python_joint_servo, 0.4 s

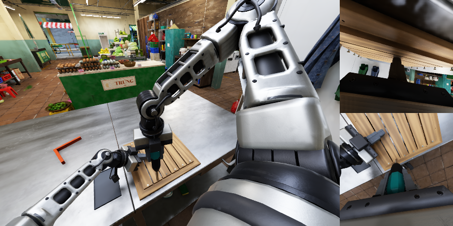R joints -36 136 27 134 -74 53 -84, 316 -218 943, 1 0 -100, -53 -85 0, 32. L joints 59 -12 -85 43 -70 41 -68, 436 -251 799, -10 -80 -60, 99 -12 0, 0. Torso joints 399. Base. Head -47 33. Camera 100 -63 1293, 58 -61 -54, -73 -68 0
right.servo_j([-0.635, 2.381, 0.474, 2.343, -1.291, 0.923, -1.460])
right.gripper.move(0.032)
left.servo_j([1.021, -0.217, -1.487, 0.749, -1.219, 0.721, -1.182])
left.gripper.move(0.000)
torso.move(0.399)
base.move(0.000, 0.000, 0.000)
head.move(-0.818, 0.573)

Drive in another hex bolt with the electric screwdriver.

right.servo_j([-0.646, 2.380, 0.467, 2.341, -1.299, 0.914, -1.459])
right.gripper.move(0.000)
left.servo_j([1.021, -0.223, -1.490, 0.736, -1.221, 0.725, -1.184])
head.move(-0.815, 0.574)
